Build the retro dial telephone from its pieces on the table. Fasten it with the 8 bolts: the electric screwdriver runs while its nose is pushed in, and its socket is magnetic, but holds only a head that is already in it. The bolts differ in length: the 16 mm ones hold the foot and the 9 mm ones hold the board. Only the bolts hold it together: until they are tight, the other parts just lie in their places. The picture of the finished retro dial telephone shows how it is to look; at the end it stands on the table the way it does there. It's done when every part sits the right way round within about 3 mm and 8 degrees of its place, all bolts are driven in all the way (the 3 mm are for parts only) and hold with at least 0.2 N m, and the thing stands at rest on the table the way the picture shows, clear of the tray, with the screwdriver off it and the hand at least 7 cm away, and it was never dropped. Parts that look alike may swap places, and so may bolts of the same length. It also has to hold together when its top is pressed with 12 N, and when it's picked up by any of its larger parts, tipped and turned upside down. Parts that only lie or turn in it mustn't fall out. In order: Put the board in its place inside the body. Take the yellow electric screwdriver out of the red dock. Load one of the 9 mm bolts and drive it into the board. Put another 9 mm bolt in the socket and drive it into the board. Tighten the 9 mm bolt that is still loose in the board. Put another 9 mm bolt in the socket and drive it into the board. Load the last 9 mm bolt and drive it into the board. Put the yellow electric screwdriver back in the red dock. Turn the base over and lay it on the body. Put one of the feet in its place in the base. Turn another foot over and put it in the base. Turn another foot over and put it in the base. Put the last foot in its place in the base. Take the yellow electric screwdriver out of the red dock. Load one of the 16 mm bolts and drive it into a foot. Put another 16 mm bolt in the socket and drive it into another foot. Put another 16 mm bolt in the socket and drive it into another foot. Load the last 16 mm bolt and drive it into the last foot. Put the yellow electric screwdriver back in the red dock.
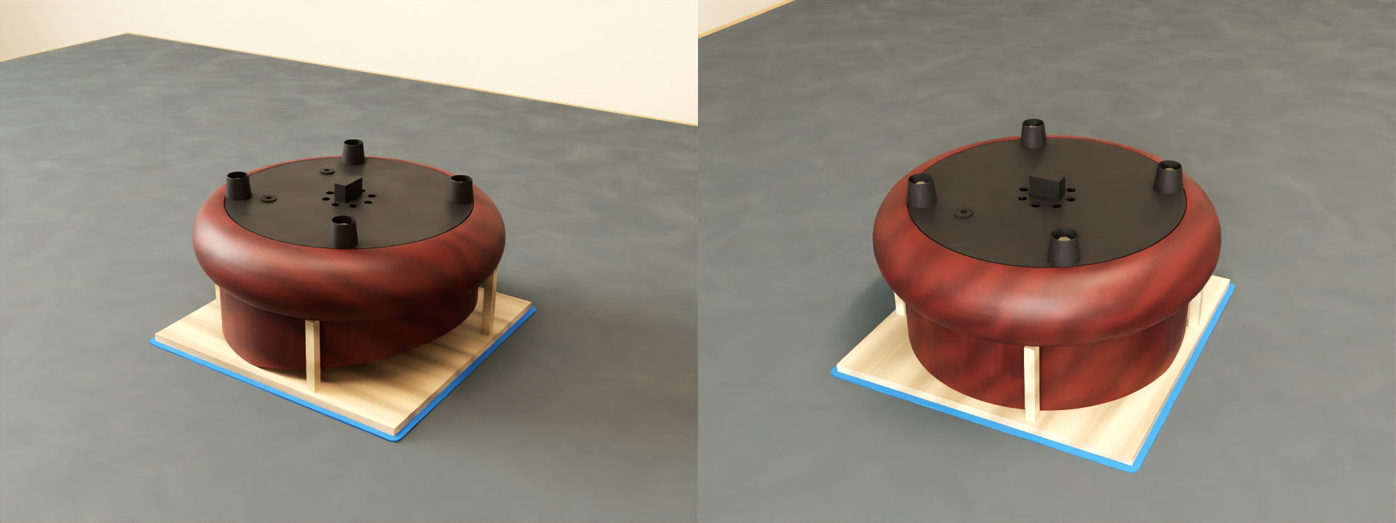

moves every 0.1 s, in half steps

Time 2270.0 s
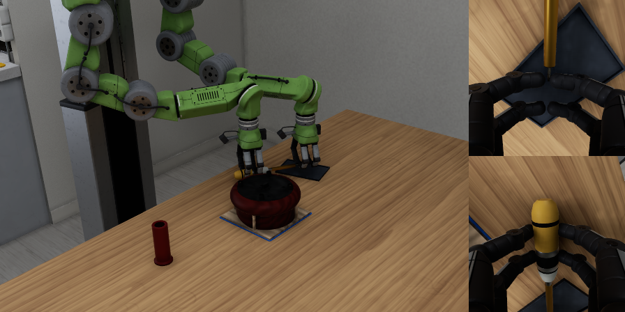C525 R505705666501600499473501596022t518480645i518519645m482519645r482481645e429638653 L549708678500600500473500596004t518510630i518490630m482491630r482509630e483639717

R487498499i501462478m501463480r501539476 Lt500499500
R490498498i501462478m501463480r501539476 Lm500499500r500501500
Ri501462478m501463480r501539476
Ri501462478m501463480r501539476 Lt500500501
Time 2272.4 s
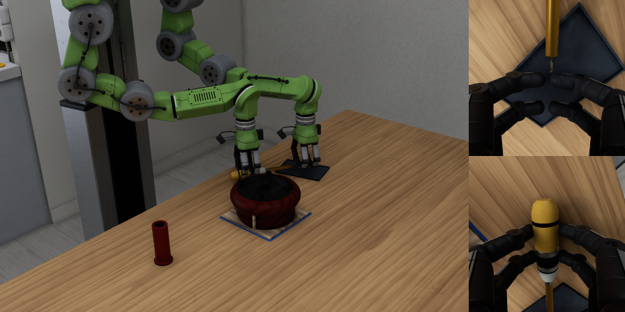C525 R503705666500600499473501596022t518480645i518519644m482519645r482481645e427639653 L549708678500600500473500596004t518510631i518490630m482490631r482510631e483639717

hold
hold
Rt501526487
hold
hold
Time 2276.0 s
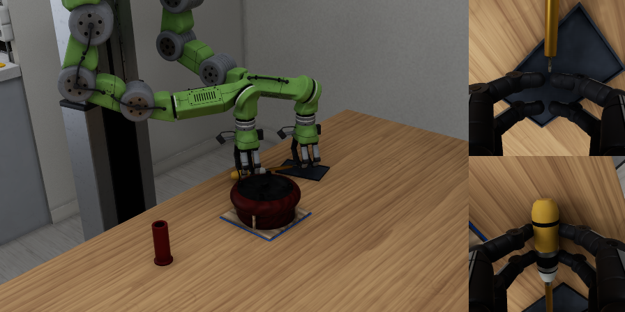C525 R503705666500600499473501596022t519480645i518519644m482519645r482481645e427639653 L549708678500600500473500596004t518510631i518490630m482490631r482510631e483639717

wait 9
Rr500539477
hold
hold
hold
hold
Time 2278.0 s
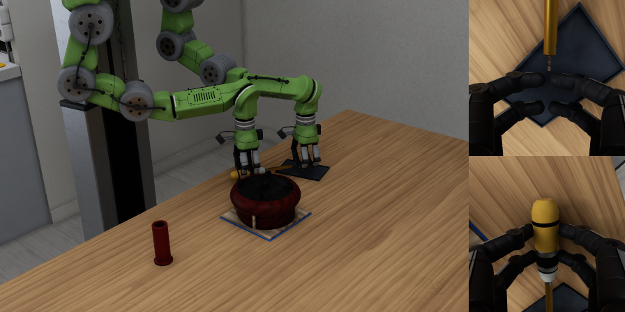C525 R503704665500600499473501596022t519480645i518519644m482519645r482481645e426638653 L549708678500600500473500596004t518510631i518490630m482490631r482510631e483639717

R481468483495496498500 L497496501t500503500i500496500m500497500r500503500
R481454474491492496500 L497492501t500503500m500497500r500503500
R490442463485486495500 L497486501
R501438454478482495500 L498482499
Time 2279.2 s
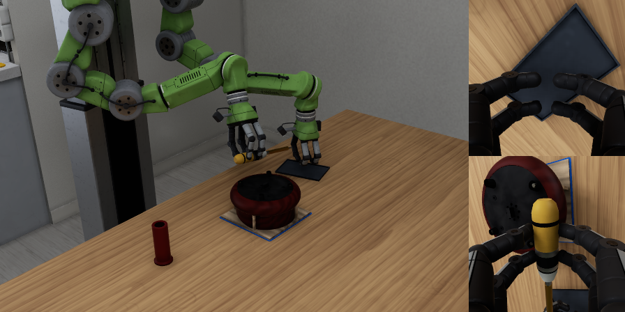C525 R505676636518589458439543566022t519480645i518519644m482519645r482481645e420637651 L549705678500600500473500596011t518513631i518486630m482487631r482513631e483638717

R509466456469480501500
R507468459471480502500
R506468461471478502500
R504468462470480504500
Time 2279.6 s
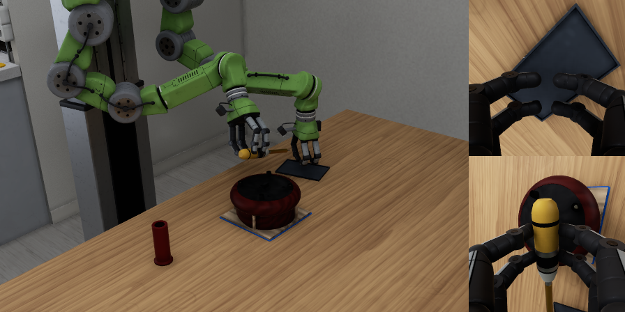C525 R508669626524578443429554544022t519480645i518519644m482519645r482481645e419639651 L549705678500600500473500596011t518513631i518486630m482487631r482513631e483638717

R506466463469482506500
R507464466469482506500
R506460468471482507500
R506456472470482508500
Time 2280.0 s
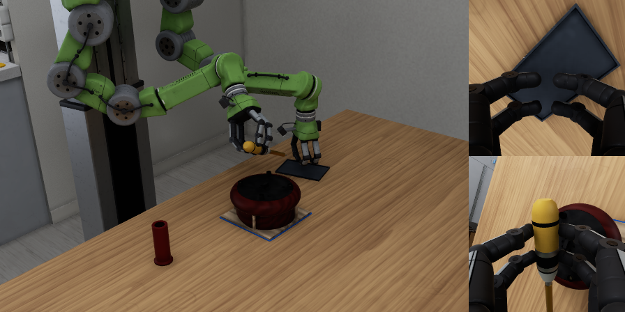C525 R509661617529565430421557521022t519480645i518519644m482519645r482481645e418640651 L549705678500600500473500596011t518513631i518486630m482487631r482513631e483638717

R506456472469482510500
R504458471469484510500
R501462474469486510500
R500464476469486510500
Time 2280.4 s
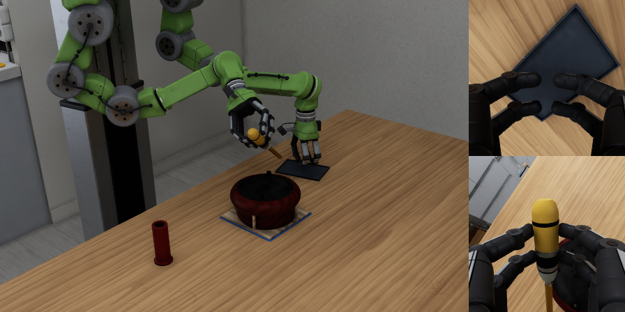C525 R511651611532551420414552498022t519480645i518519644m482519645r482481645e417641651 L549705678500600500473500596011t518513631i518486630m482487631r482513631e483638717

R500466480469486510500
R501470483468486512500
R502472486468488512500
R502472486468488512500
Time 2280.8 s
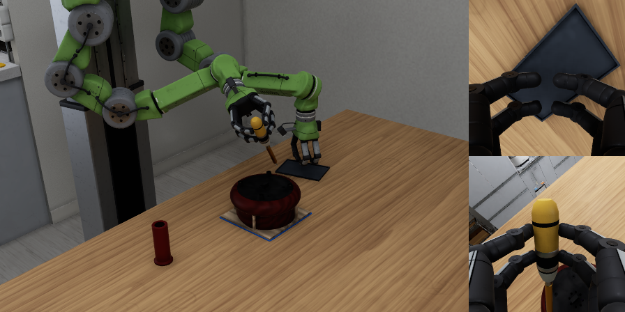C525 R512644606537534414411540478022t519480645i518519644m482519645r482481645e415642650 L549705678500600500473500596011t518513631i518486630m482487631r482513631e483638717

R499474487469490515500
R499474487469492515500
R500480489467492514500
R501488492467492514500
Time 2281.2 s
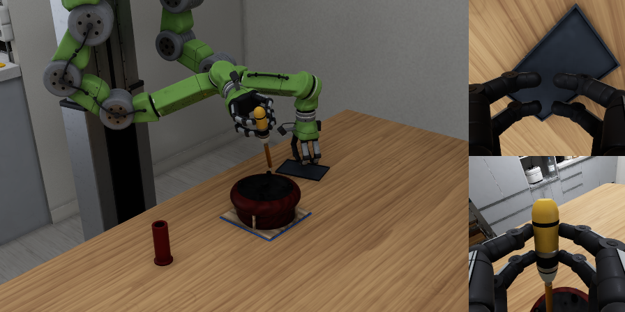C525 R513639603540518410409522464022t519480645i518519644m482519645r482481645e413643650 L549705678500600500473500596011t518513631i518486630m482487631r482513631e483638717

R499502493469494515500
R498518495472494514500
R497526497478496510500
R496526498486498507500
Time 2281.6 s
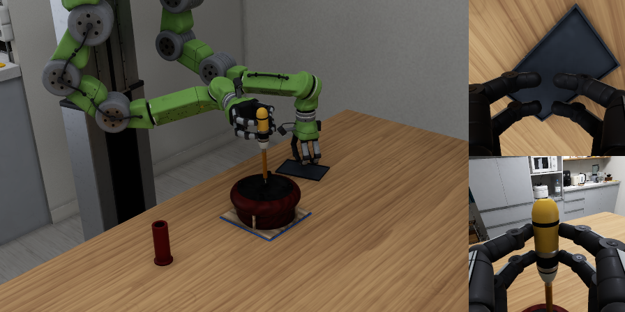C525 R513642602542503409409505458022t519480645i518519644m482519645r482481645e410645650 L549705678500600500473500596011t518513631i518486630m482487631r482513631e483638717

R498520499491498505500
R499514502
R499508502
R497502501
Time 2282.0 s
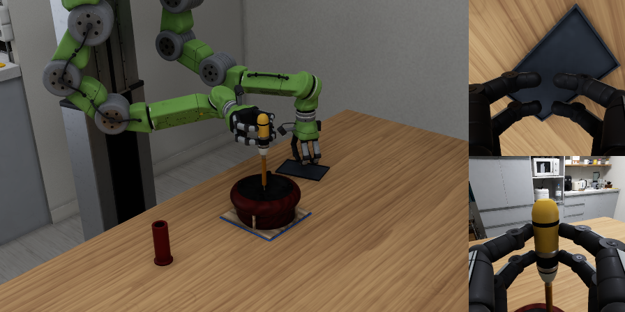C525 R513645602543501410410501457022t519480645i518519644m482519645r482481645e410646650 L549705678500600500473500596011t518513631i518486630m482487631r482513631e483638717

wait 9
Rr501539477
Rr501539477
Ri501462477r501539477
Ri501462477r501539477
Rr501539477
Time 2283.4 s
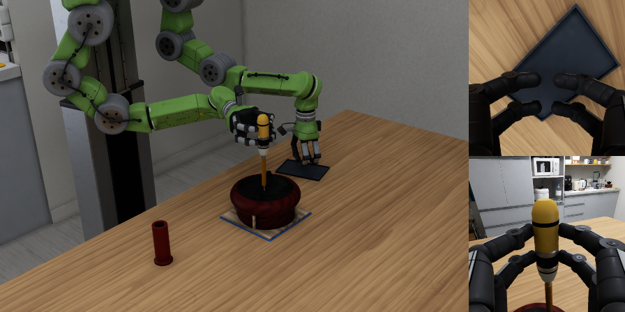C525 R513645602543501410410501457022t519480645i518519644m482519645r482481645e410646650 L549705678500600500473500596011t518513631i518486630m482487631r482513631e483638717

Rr501539477
Ri501462478m501463479r501539477
Ri501462478m501463479r501539477
Rm501463479r501539477
Rm501463479r501539477
Rm501463479r501539477
Rm501463479r501539477
Rm501463479r501539477
Rm501463479r501539477
Rm501463479r501539477
Rm501463479r501539477
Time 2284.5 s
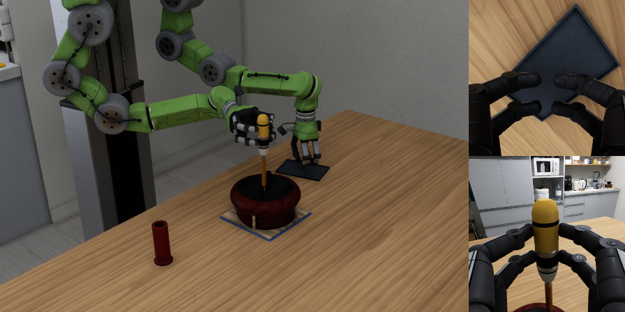C525 R513645602543501410410501457022t519480645i518519644m482519645r482481645e410646650 L549705678500600500473500596011t518513631i518486630m482487631r482513631e483638717

Rm501463479r501539477
Rm501463479r501539477
Rm501463479r501539477
Rm501463479r501539477
Rm501463479r501539477
Rm501463479r501539477
Rm501463479r501539477
Rm501463479r501539477
Rm501463479r501539477
Rm501463479r501539477
Rm501463479r501539477
Rm501463479r501539477
Rm501463479r501539477
Ri501462477m501463479r501539477
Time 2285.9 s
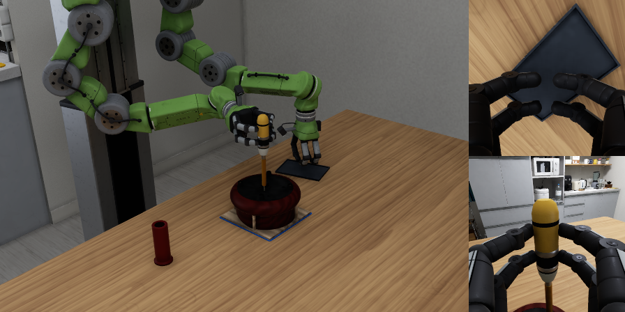C525 R513645602543501410410501457022t519480645i518519644m482519645r482481645e410646650 L549705678500600500473500596011t518513631i518486630m482487631r482513631e483638717

Rm501463479
Rm501463479r501539478
Ri501462478m501463479r501539478
Ri501462478m501463479
Rm501463479r501539477
Rm501463479r501539477
Rm501463479r501539477
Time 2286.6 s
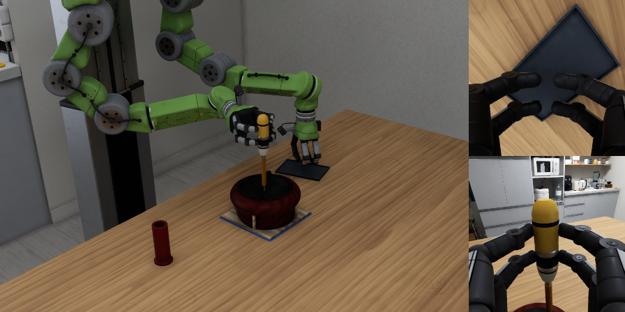C525 R513645602543501410410501457022t519480645i518518644m482519645r482481645e410646650 L549705678500600500473500596011t518513631i518486630m482487631r482513631e483638717

Ri501462478m501463479r501539478
Ri501462478m501463479r501539478
Ri501462478m501463479r501539478
Ri501462478m501463479r501539478
Ri501462478m501463479r501539478
Ri501462478m501463479r501539478
Ri501462478m501463479r501539478
Ri501462478m501463479r501539478
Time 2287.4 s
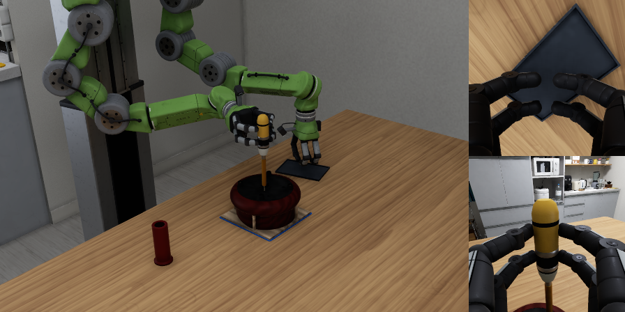C525 R513645602543501410410501457022t519480645i518518644m482519645r482481645e410646650 L549705678500600500473500596011t518513631i518486630m482487631r482513631e483638717

Ri501462478m501463479r501539478
Ri501462478m501463479r501539478
Ri501462478m501463479r501539478
Ri501462478m501463479r501539478
Ri501462478m501463479r501539478
Ri501462478m501463479r501539478
Ri501462478m501463479r501539478
Ri501462478m501463479r501539478
Ri501462478m501463479r501539478
Ri501462478m501463479r501539478
Ri501462478m501463479r501539478
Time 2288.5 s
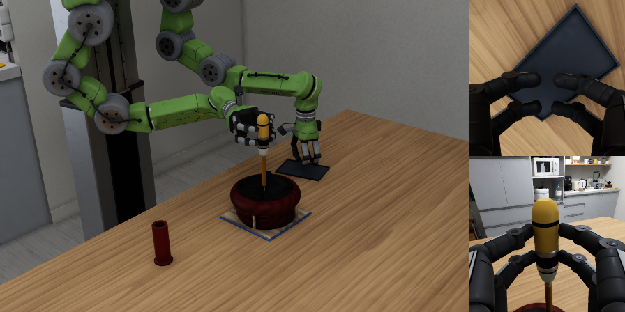C525 R513645602543501410410501457022t519480645i518518644m482519645r482481645e410646650 L549705678500600500473500596011t518513631i518486630m482487631r482513631e483638717

Ri501462478m501463479r501539478
Ri501462478m501463479r501539478
Ri501462478m501463479r501539478
Ri501462478m501463479r501539478
Ri501462478m501463479r501539478
Ri501462478m501463479r501539478
Ri501462478m501463479r501539478
Ri501462478m501462479r501539478
Ri501462478m501462479r501538478
Ri501462478m501463479r501539478
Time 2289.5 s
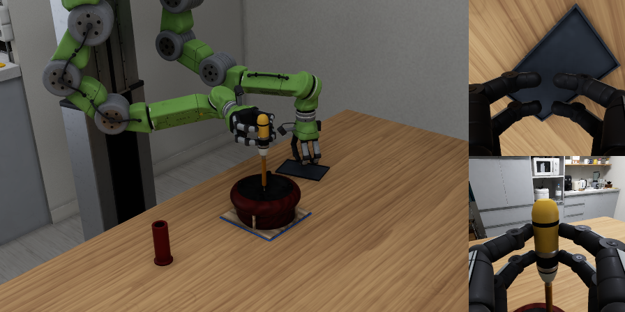C525 R513645602543501410410501457022t519480645i518518644m482519645r482481645e410646650 L549705678500600500473500596011t518513631i518486630m482487631r482513631e483638717

Ri501462478m501463479r501539478
Ri501462478m501463479r501539478
Ri501462478m501462479r501538478
Ri501462478m501462479r501538478
Ri501462478m501463479r501539478
Ri501462478m501463479r501539478
Ri501462478m501463479r501539478
Ri501462478m501462479r501538478
Ri501462478m501462479r501538478
Ri501462478m501463479r501539478
Ri501462478m501463479r501539478
Ri501462478m501463479r501539478
Ri501462478m501462479r501538478
Ri501462478m501462479r501538478
Ri501462478m501463479r501538478
Ri501462478m501463479r501539478
Ri501462478m501463479r501539478
Ri501462478m501462479r501538478
Ri501462478m501462479r501538478
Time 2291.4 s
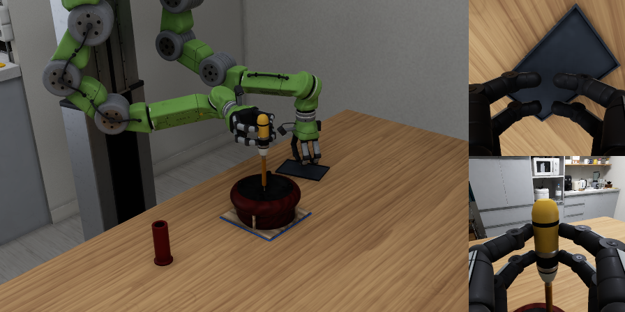C525 R513645602543501410410501457022t519480645i518518644m482519645r482481645e410646650 L549705678500600500473500596011t518513631i518486630m482487631r482513631e483638717

Ri501462478m501462479r501538478
Ri501462478m501463479r501539478
Ri501462478m501463479r501539478
Ri501462478m501463479r501538478
Ri501462478m501462479r501538478
Ri501462478m501462479r501538478
Ri501462478m501463479r501538478
Ri501462478m501463479r501538478
Ri501462478m501463479r501538478
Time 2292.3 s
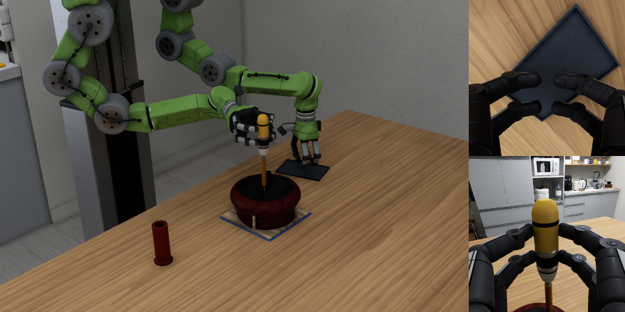C525 R513645602543501410410501457022t519480645i518518644m482519645r482481645e410646650 L549705678500600500473500596011t518513631i518486630m482487631r482513631e483638717

Ri501462478m501462479r501538478
Ri501462478m501462479r501538478
Ri501462478m501462479r501538478
Ri501462478m501463479r501538478
Ri501462478m501463479r501538478
Ri501462478m501462479r501538478
Ri501462478m501462479r501538478
Ri501462478m501462479r501538478
Ri501462478m501462479r501538478
Ri501462478m501462479r501538478
Ri501462478m501462479r501538478
Ri501462478m501462479r501538478
Ri501462478m501462479r501538478
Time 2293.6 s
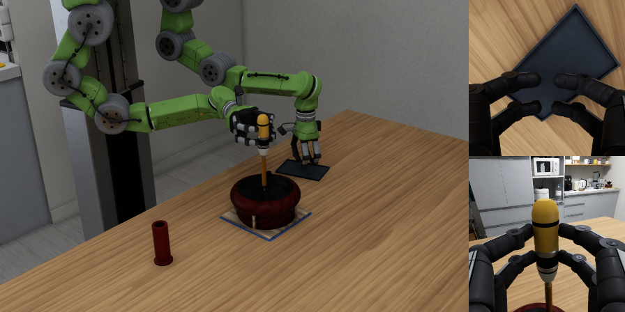C525 R513645602543501410410501457022t519480645i518518644m482519645r482481645e410646650 L549705678500600500473500596011t518513631i518486630m482487631r482513631e483638717

Ri501462478m501462479r501538478
Ri501462478m501462479r501538478
Ri501462478m501462479r501538478
Ri501462478m501462479r501538478
Ri501462478m501462479r501538478
Ri501462478m501462479r501538478
Ri501462477m501462478r501538478
Ri501462477m501462478r501538478
Ri501462478m501462479r501538478
Ri501462478m501463479r501538478
Ri501462478m501463479r501538478
Ri501462477m501462478r501538478
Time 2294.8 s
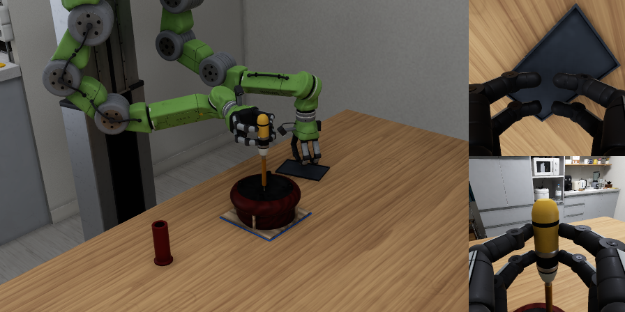C525 R513645602543501410410501457022t519480645i518518644m482519645r482481645e410646650 L549705678500600500473500596011t518513631i518486630m482487631r482513631e483638717

Ri501462477m501462478r501538478
Ri501462477m501462478r501538478
Ri501462478m501463479r501538478
Ri501462478m501463479r501538478
Ri501462478m501463479r501538478
Ri501462477m501462478r501538478
Ri501462477m501462478r501538478
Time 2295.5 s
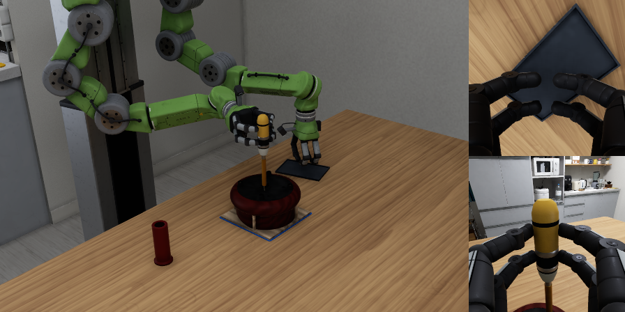C525 R513645602543501410410501457022t519480645i518518644m482519645r482481645e410646650 L549705678500600500473500596011t518513631i518486630m482487631r482513631e483638717

Ri501462477m501463478r501538478
Ri501462478m501463479r501538478
Ri501462478m501463479r501538478
Ri501462478m501463479r501539478
Ri501462478m501463479r501538478
Ri501462478m501463479r501538478
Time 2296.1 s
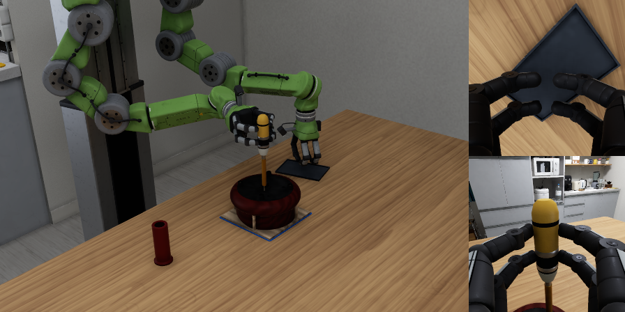C525 R513645602543501410410501457022t519480645i518518644m482519644r482481645e410646650 L549705678500600500473500596011t518513631i518486630m482487631r482513631e483638717

Ri501462478m501463479r501538478
Ri501462478m501463479r501538478
Ri501462478m501463479r501538478
Ri501462478m501463479r501538478
Ri501462478m501463479r501538478
Ri501462478m501463479r501538478
Ri501462478m501463479r501538478
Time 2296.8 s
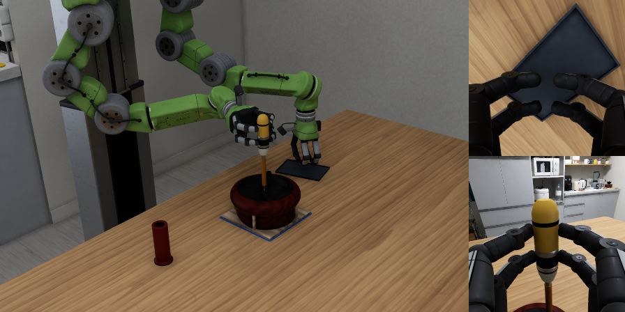C525 R513645602543501410410501457022t519480645i518518644m482519644r482481645e410646650 L549705678500600500473500596011t518513631i518486630m482487631r482513631e483638717

Ri501462478m501463479r501538478
Ri501462478m501463479r501538478
Ri501462478m501463479r501538478
Ri501462478m501463479r501538478
Ri501462478m501463479r501538478
Ri501462478m501463479r501538478
Ri501462478m501463479r501538478
Ri501462478m501463479r501538478
Ri501462478m501463479r501538478
Ri501462478m501463479r501538478
Ri501462478m501463479r501538478
Ri501462478m501463479r501538478
Ri501462478m501463479r501538478
Rt499526487i501462478m501463479r501538478
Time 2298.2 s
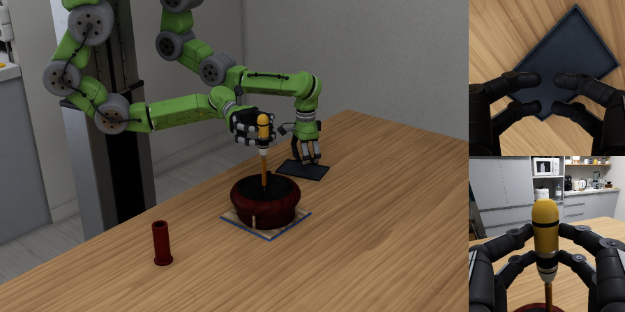C525 R513645602543501410410501457022t519480645i518518644m482519644r482481645e410646650 L549705678500600500473500596011t518513631i518486630m482487631r482513631e483638717

Ri501462478m501463479r501538478
Ri501462478m501463479r501538478
Rt500526487i501462478m501463479r501538478
Ri501462478m501463479r501538478
Ri501462478m501463479r501538478
Ri501462478m501463479r501538478
Ri501462478m501463479r501538478
Ri501462478m501463479r501538478
Ri501462478m501463479r501538478
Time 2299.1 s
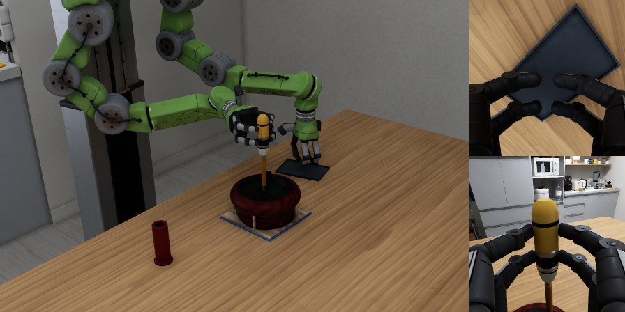C525 R513645602543501410410501457022t518480645i518518644m482519644r482481645e410646650 L549705678500600500473500596011t518513631i518486630m482487631r482513631e483638717

R496498498i501462478m501463479r501538478
R494500495i501462478m501463479r501538478
R491500491i501462478m501463479r501538478
R490500489i501462478m501463479r501538478
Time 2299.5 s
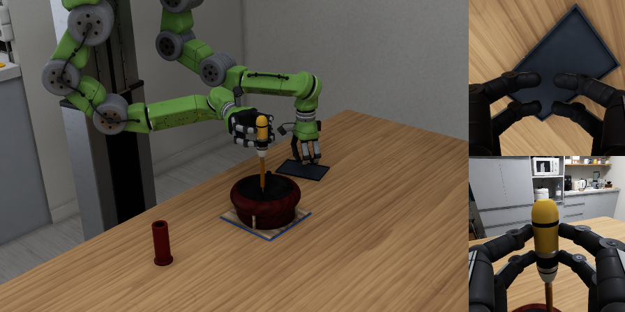C525 R512646600543501410410501457022t518480645i518518644m482519644r482481645e409646649 L549705678500600500473500596011t518513631i518486630m482487631r482513631e483638717

R489500491i501462478m501463479r501538478
R492502494i501462478m501463479r501538478
R495506496i501462478m501463479r501538478
R496508498i501462478m501463479r501538478
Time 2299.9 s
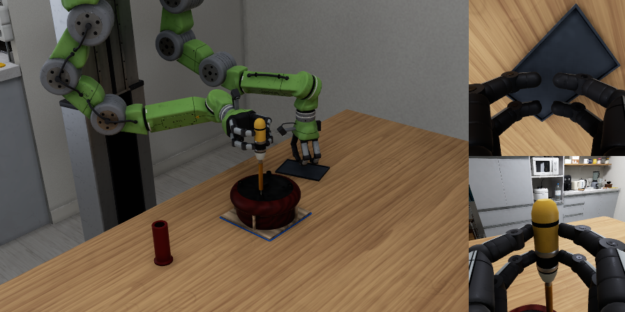C525 R511647599543501410410501457022t518480645i518518644m482519644r482481645e407646649 L549705678500600500473500596011t518513631i518486630m482487631r482513631e483638717

R496506500i501462478m501463479r501538478
R497504501i501462478m501463479r501538478
R497502501
R499502502
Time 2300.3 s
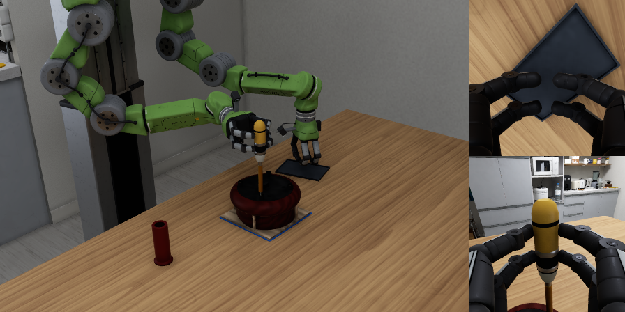C525 R511648599543501410410501457022t518480645i518518644m482519644r482481645e407647649 L549705678500600500473500596011t518513631i518486630m482487631r482513631e483638717

hold
R497502501
R497502501
hold
hold
hold
hold
hold
hold
hold
hold
hold
hold
hold
hold
hold
hold
hold
hold
hold
hold
hold
hold
hold
hold
hold
hold
hold
hold
hold
Rt501527487
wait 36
R499500502
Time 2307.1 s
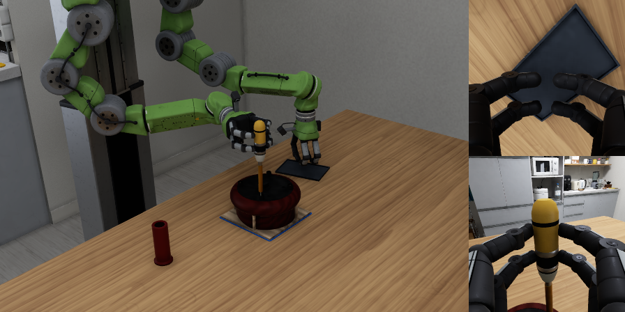C525 R511648599543501410410501457022t519480645i518518644m482519644r482481645e407647649 L549705678500600500473500596011t518513631i518486630m482487631r482513631e483638717

R499498502
R498496499
R498496499
R499496502
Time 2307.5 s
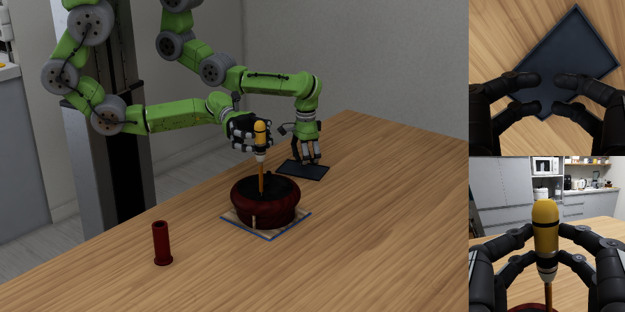C525 R511648599543501410410501457022t519480645i518518644m482519644r482481645e407647649 L549705678500600500473500596011t518513631i518486630m482487631r482513631e483638717

R499498502
hold
R497500501
R497502501
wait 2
R498502499
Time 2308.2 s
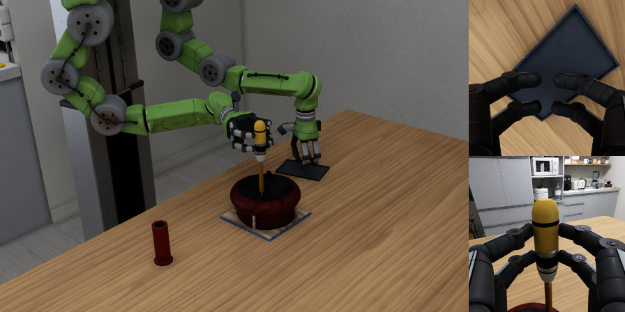C525 R511648599543501410410501457022t519480645i518518644m482519644r482481645e407647649 L549705678500600500473500596011t518513631i518486630m482487631r482513631e483638717

hold
hold
hold
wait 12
Rt499527486
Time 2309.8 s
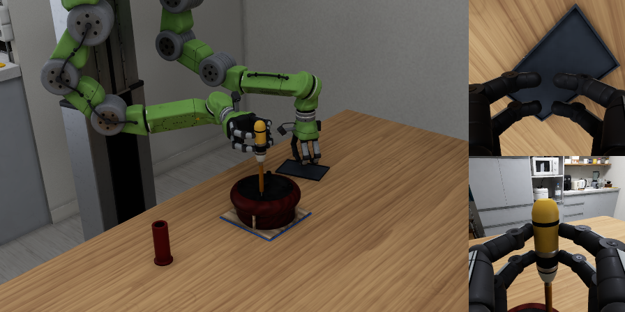C525 R511648599543501410410501457022t519480645i518518644m482519644r482481645e407647649 L549705678500600500473500596011t518513631i518486630m482487631r482513631e483638717

Rr501538478
Rr501538478
R497504501r501538478
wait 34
Rm500463480
hold
hold
hold
hold
hold
hold
hold
hold
hold
hold
hold
hold
hold
hold
hold
hold
hold
hold
hold
hold
hold
hold
hold
hold
hold
hold
hold
hold
hold
hold
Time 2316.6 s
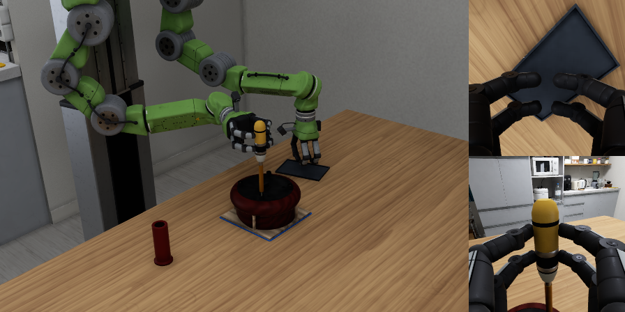C525 R511648599543501410410501457022t518480645i518518644m482519644r482481645e407647649 L549705678500600500473500596011t518513631i518486630m482487631r482513631e483638717

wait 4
Rt501527486
R498500499
R498498499
R497498501
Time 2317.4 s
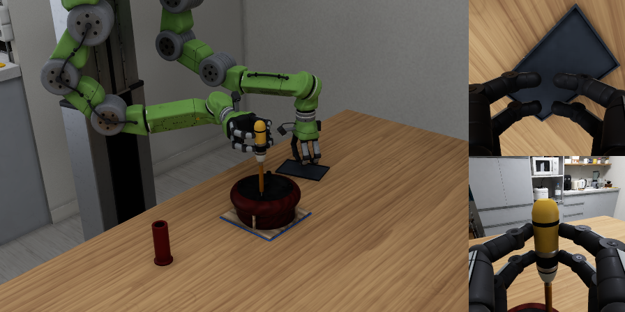C525 R511648599543501410410501457022t519480645i518518644m482519644r482481645e407647649 L549705678500600500473500596011t518513631i518486630m482487631r482513631e483638717

R497496501
hold
hold
R497498501
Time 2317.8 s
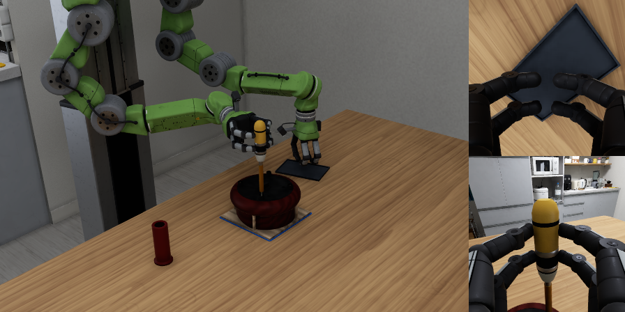C525 R511648599543501410410501457022t519480645i518518644m482519644r482481645e407647649 L549705678500600500473500596011t518513631i518486630m482487631r482513631e483638717

hold
R497500501
hold
R498502499
hold
R499502502i500462477
